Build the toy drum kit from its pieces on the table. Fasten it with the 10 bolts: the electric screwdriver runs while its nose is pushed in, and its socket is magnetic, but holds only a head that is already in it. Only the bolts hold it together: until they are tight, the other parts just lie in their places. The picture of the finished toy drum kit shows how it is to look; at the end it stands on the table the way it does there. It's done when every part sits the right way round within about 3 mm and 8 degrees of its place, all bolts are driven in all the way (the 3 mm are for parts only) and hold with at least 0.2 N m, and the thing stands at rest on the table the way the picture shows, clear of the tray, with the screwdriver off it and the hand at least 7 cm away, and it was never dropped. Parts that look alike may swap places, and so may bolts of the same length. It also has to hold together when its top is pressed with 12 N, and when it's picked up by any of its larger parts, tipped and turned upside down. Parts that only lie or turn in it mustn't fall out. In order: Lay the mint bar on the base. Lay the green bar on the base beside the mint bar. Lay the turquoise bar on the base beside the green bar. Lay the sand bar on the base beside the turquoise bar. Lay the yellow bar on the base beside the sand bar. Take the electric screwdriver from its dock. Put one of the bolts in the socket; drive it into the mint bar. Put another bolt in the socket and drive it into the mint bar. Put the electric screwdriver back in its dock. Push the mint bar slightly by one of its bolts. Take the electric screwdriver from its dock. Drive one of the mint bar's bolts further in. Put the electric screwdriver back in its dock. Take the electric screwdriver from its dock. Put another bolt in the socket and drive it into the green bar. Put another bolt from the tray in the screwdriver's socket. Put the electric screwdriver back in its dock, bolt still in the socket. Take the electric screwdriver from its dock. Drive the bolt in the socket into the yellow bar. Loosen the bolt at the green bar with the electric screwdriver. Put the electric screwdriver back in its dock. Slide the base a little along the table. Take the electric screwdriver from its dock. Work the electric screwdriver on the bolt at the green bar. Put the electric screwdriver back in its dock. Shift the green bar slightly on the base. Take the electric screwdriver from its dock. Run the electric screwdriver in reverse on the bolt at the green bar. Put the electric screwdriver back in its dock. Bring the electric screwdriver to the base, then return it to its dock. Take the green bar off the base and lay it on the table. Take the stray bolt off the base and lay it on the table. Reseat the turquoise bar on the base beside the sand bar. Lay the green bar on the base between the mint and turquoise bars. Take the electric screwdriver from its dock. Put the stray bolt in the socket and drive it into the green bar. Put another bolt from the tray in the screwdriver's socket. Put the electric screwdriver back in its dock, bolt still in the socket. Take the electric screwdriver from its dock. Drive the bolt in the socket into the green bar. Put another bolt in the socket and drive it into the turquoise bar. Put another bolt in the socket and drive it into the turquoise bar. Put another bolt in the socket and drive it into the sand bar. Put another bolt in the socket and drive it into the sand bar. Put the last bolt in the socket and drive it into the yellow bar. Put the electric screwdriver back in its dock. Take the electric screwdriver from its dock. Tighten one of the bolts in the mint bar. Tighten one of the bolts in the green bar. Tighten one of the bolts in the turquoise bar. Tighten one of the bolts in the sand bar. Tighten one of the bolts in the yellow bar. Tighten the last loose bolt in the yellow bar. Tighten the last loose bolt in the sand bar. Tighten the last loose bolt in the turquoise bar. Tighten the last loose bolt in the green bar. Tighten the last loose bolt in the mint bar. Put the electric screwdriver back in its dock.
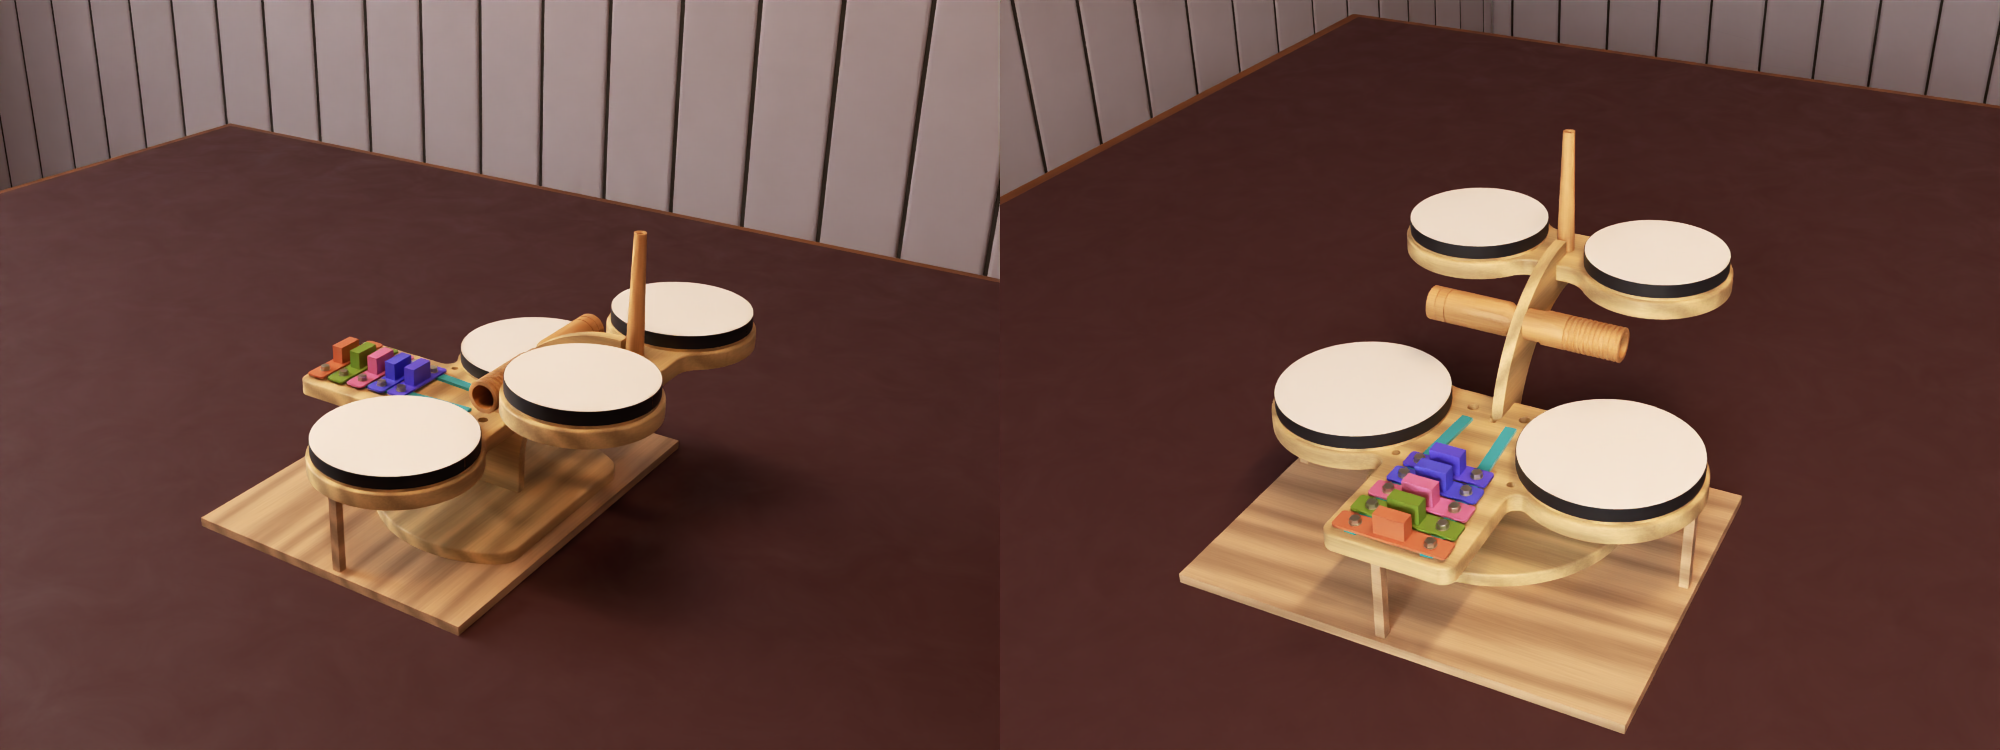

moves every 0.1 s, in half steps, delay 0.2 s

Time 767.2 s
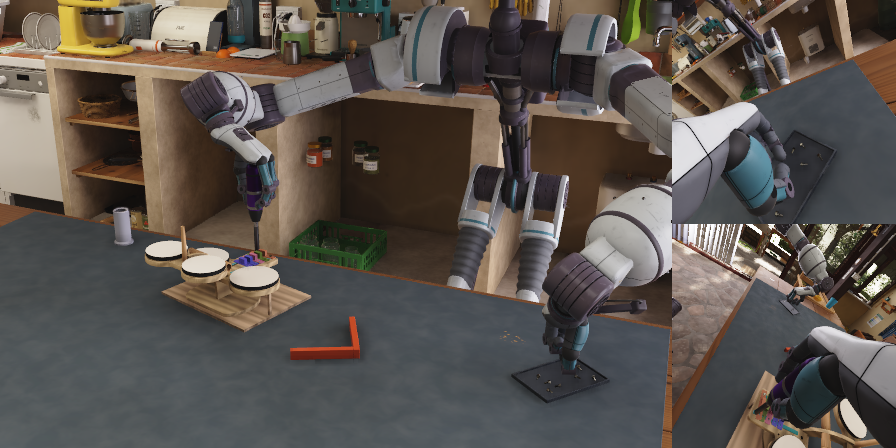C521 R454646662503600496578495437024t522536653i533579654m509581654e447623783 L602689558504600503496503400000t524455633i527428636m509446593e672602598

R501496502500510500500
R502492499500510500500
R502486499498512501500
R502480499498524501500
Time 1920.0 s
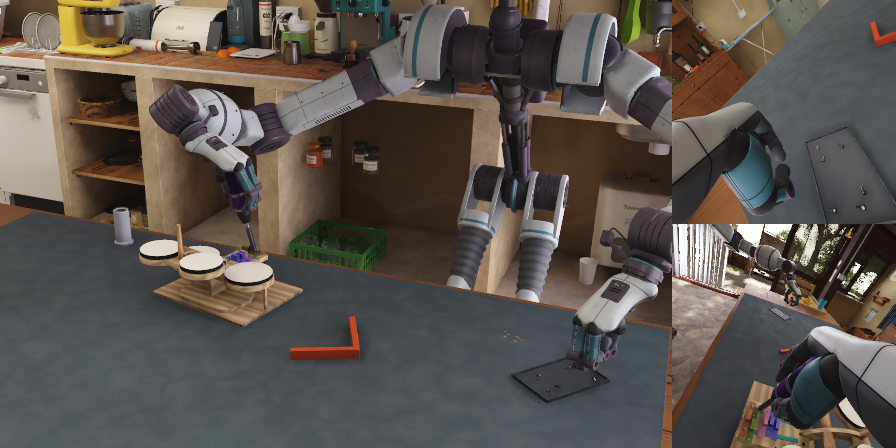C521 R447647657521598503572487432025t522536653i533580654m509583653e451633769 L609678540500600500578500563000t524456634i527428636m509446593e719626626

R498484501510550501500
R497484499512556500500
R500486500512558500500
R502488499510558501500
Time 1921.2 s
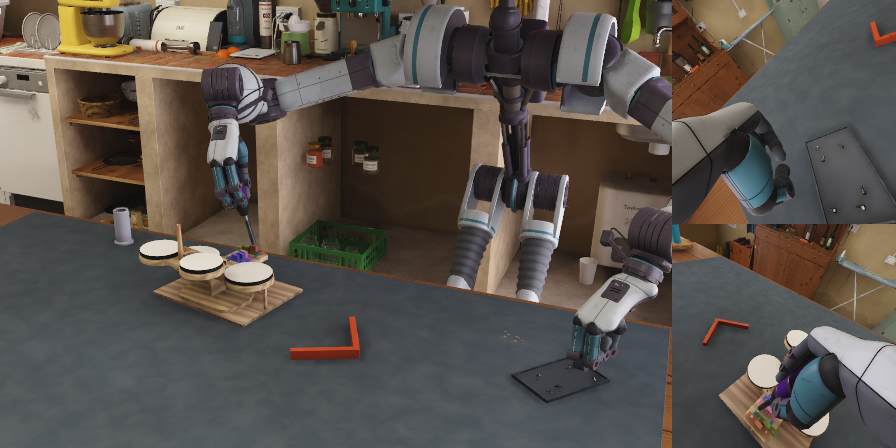C521 R447643657525597502465511407025t522536653i533580654m509583653e448619790 L609678541500600500578500563000t524456634i527428636m509446593e719626626

R499498498513558502500
R502498499514560500500
R501498497514558500500
R502498496513554502500
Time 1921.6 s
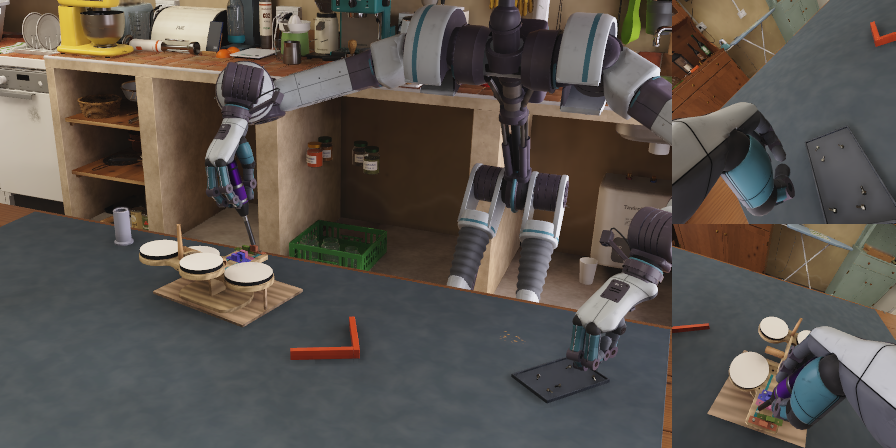C521 R446643657525597500429518432025t522536653i533580654m509583653e447621784 L609678541500600500578500563000t524456634i527428636m509446593e719626626

R501498497513544502500
R502498499510532501500e497506457
R500496500506518501500e495492477
R500496500504508502500
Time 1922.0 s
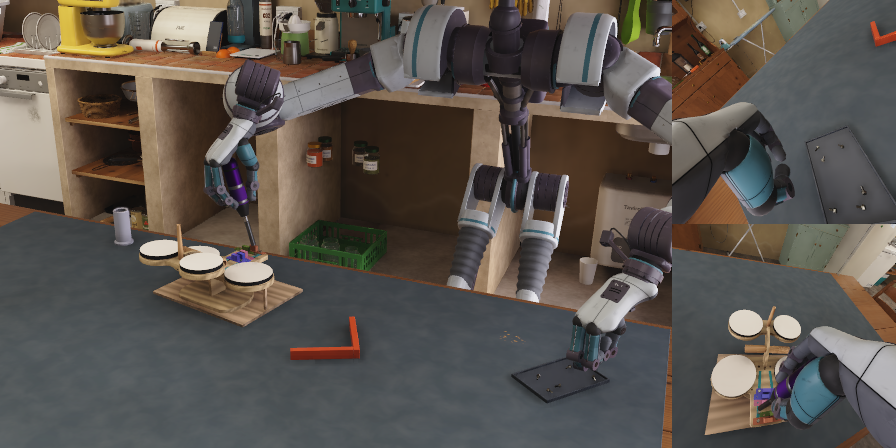C521 R446643656525597498410522463025t522536653i533580654m509583653e447625774 L609678540500600500578500563000t524456634i527428636m509446593e719626626

hold
hold
hold
hold
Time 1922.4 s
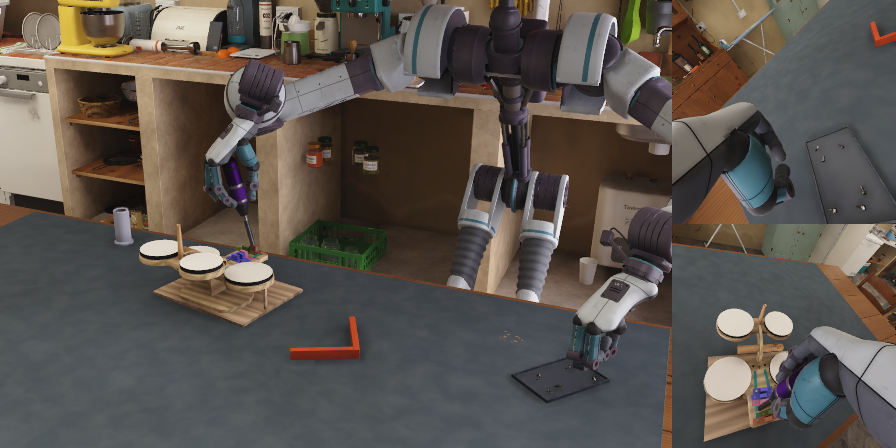C521 R446643656524597499408522469025t522536653i533580654m509583653e447624773 L609678541500600500578500563000t524456634i527428636m509446593e719626626

Ri499492498
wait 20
R501500502
R501502502
R502506503
R503512505
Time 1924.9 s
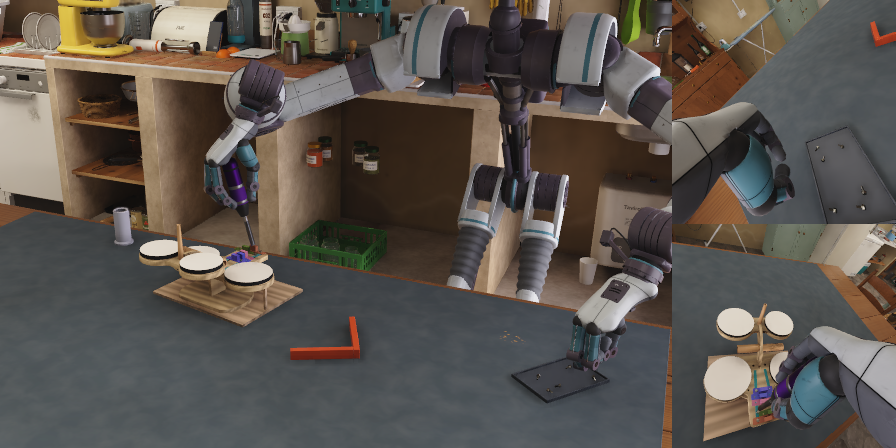C521 R447643656524597499408522469025t522536653i533580654m509583653e447624773 L609678541500600500578500562000t524456634i527428636m509446593e719626626

R501514506
R502514503
R501510502t502526491
R502506499
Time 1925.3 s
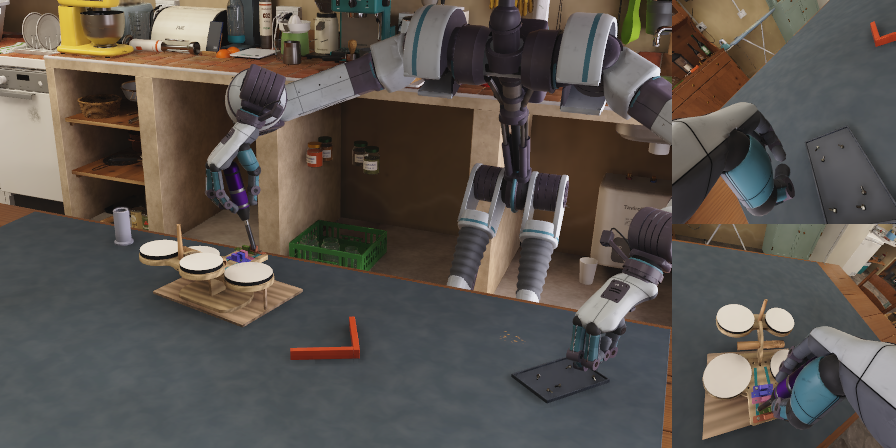C521 R447646657524597499408522469025t522536653i533580654m509583653e447625775 L609678541500600500578500562000t524456634i527428636m509446593e719626626

R502502499
Rt501526491
Ri499491497
Rt500526491
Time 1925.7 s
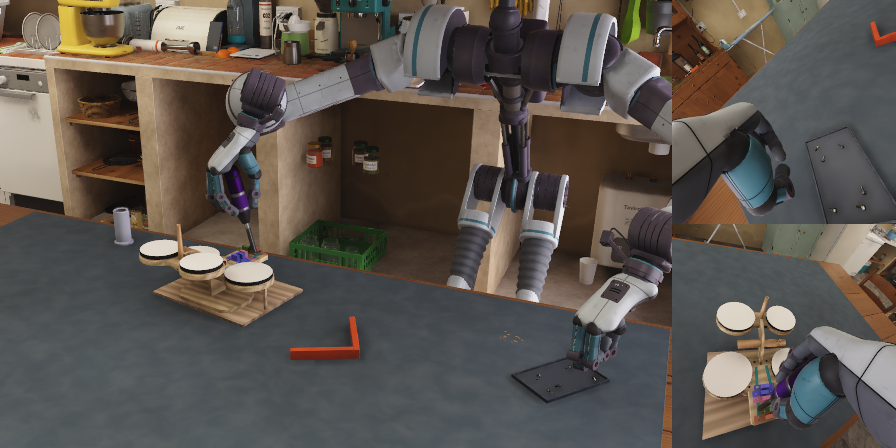C521 R447648657524597499408522469025t523536653i533580654m509583653e447625775 L609678540500600500578500563000t524456634i527428636m509446593e719626626

hold
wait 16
R501500502t499526492
hold
R501500502m499483492
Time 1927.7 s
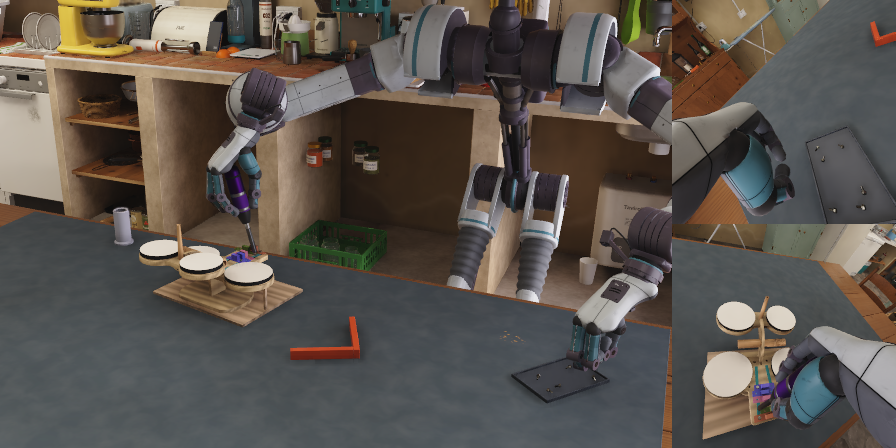C521 R447648657524597499408522469025t523536653i533580654m509583653e447625775 L609678541500600500578500562000t524456634i527428636m509446593e719626626

R500500500t500526491i499492498
R500502500
hold
R501502502
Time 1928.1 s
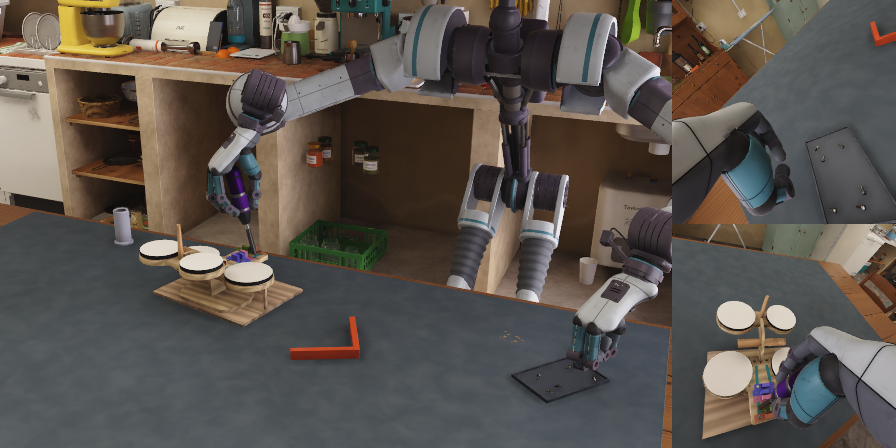C521 R447648657524597499408522469025t522536653i533580654m509583653e447625775 L609678541500600500578500562000t524456634i527428636m509446593e719626626

R501502502499494498500
R501500502497482499500
R500500500496474500500
R500500500493470500500
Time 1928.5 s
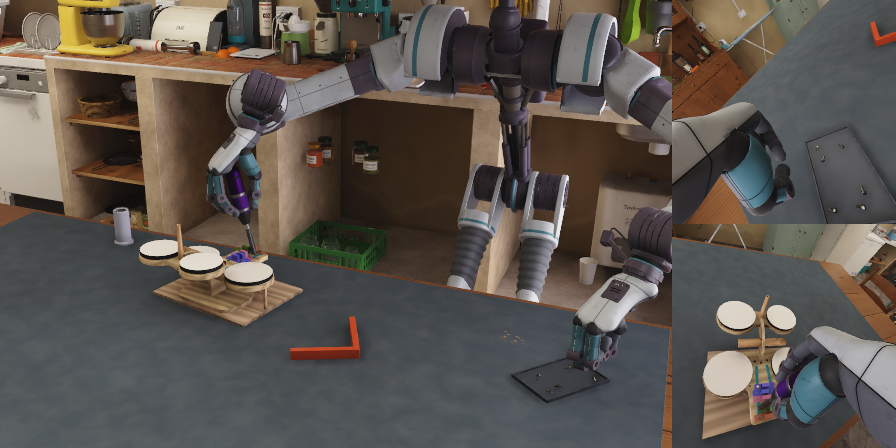C521 R447648657524597499409522466025t522536653i533580654m509583653e447624777 L609678541500600500578500562000t524456634i527428636m509446593e719626626

R500500500492468498500
R501500502493468500500
R499498503493470500500
R501498502493470500500
